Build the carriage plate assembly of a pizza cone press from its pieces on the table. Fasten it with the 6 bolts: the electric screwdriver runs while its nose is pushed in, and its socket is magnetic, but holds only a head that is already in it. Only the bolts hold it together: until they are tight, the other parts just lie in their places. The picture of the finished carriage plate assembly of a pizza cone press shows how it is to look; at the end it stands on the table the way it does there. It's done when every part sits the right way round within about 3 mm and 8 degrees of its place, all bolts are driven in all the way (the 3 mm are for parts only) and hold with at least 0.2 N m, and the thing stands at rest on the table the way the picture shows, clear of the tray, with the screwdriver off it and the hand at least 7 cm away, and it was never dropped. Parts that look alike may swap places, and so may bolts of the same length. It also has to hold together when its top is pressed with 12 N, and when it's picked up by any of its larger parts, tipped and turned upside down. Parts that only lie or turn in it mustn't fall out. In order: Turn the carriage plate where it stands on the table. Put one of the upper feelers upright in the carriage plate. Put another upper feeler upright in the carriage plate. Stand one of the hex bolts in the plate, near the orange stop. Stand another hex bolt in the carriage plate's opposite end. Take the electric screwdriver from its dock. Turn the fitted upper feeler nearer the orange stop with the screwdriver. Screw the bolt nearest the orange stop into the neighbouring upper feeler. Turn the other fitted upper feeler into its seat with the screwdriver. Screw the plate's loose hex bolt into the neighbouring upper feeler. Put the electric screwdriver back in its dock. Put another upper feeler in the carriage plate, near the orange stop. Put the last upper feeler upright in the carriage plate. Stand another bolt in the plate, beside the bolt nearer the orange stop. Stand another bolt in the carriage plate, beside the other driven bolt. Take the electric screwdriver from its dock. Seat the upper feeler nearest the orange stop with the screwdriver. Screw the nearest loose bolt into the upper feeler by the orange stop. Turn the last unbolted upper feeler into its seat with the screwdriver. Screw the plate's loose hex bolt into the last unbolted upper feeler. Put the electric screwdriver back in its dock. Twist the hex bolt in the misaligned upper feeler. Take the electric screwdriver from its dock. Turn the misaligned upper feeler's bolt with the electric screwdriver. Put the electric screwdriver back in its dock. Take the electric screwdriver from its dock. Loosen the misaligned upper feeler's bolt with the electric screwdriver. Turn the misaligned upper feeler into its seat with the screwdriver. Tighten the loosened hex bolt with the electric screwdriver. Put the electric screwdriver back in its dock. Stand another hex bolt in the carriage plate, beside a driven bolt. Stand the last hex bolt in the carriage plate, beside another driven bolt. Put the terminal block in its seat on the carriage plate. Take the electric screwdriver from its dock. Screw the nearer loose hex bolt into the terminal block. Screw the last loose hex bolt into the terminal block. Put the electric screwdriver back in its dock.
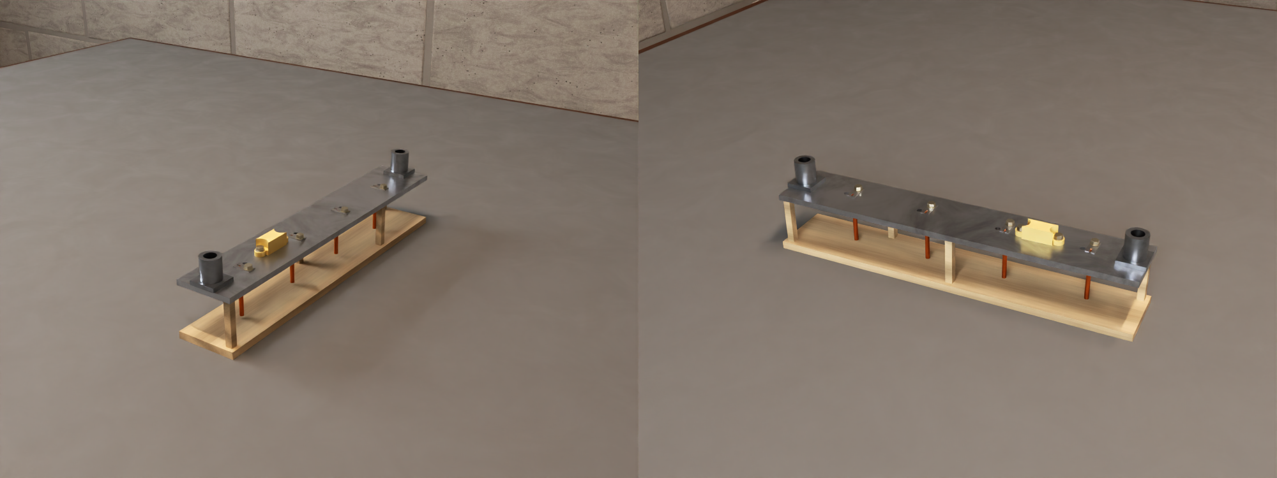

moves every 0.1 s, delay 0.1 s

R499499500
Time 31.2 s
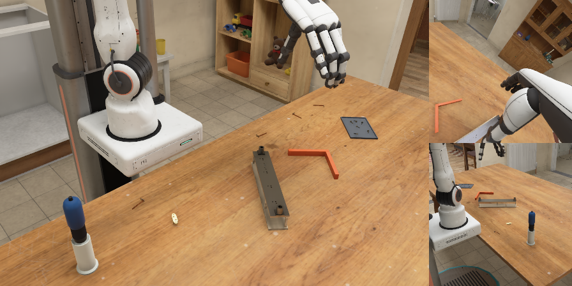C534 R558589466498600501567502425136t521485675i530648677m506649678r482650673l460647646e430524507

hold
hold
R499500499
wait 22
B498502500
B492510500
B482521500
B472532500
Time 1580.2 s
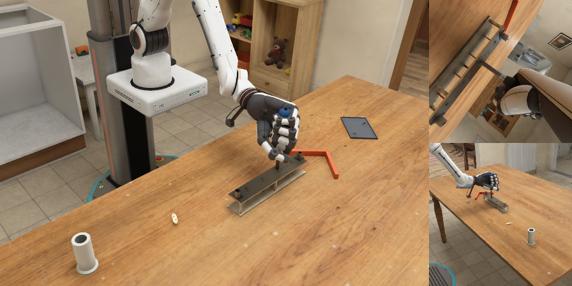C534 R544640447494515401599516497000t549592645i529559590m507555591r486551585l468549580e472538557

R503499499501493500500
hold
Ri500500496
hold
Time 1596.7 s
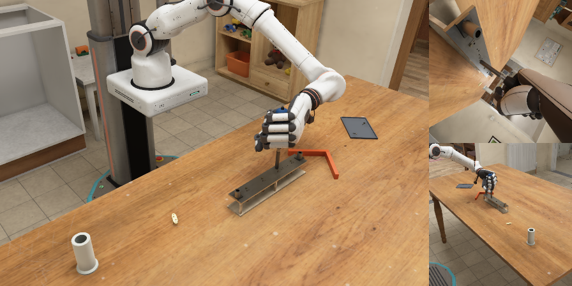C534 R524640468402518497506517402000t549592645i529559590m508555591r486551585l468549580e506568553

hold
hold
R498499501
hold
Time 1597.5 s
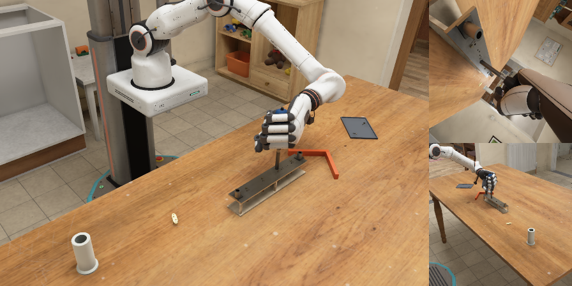C534 R524641468402518497506517402000t549592645i529559590m508555591r486551585l468549580e506568552

R499501500
R499500500
R499500499500498500500
R499499498500495500500
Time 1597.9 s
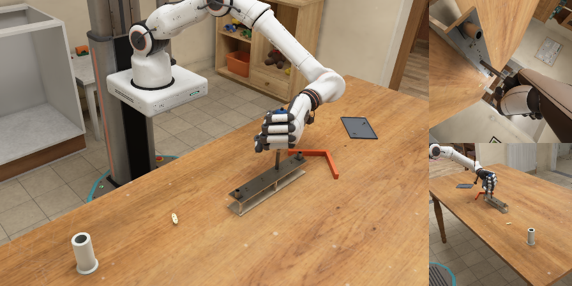C534 R524641468402519497506517402000t549592645i529559590m508555591r486551585l468549580e506568552

R499499497500494500500
R499499497500493500500
R499499497500493500500
R499499497500493500500
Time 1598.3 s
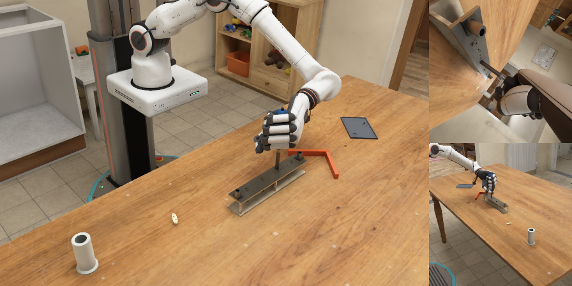C534 R524641466402518489514517402000t549592645i529559590m507555591r486551585l468549580e504565554

R499499496500493499500
R499499496500492499500
R499499498500494500500m500512497
hold
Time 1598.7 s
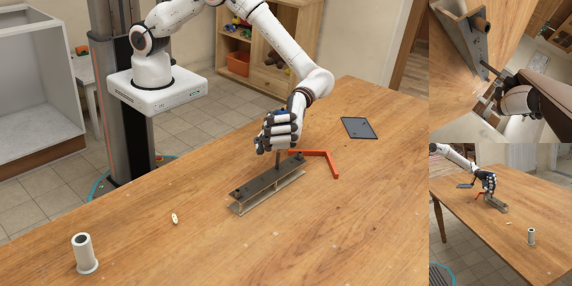C534 R525641464404518480523517404000t549592645i529559590m507555591r486551585l468549580e502560556

Rl501508492
hold
Rr498510496
Ri499501495
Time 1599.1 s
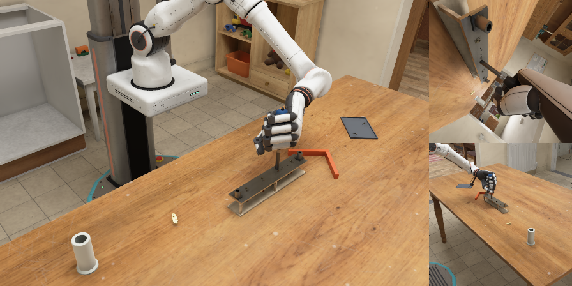C534 R525641464404518477526516405000t549592645i529559590m508556592r487551585l469549581e502560556

hold
Rl500507491
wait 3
Rm499511496
Ri500501495
hold
R499499500
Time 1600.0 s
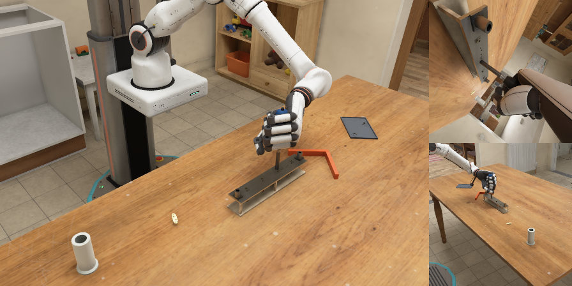C534 R525641464404518477526516405000t549592645i529559590m508555592r486551585l468549581e502560556

R500498498499494500500
R501498495498487501500
R502498493498484501500
R502499492499483500500
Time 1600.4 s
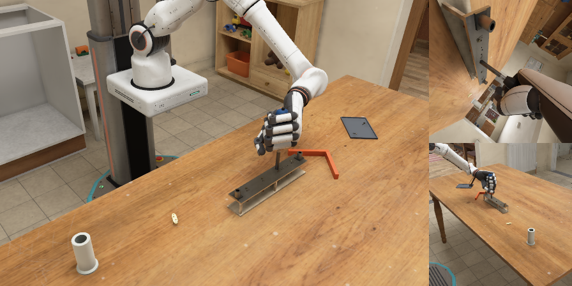C534 R526641462407517468535515407000t549592645i529559590m508555591r486551585l468549581e500557557

R502499491500483499500
R502499491500483499500
R502499492500483499500
R503499492500483499500
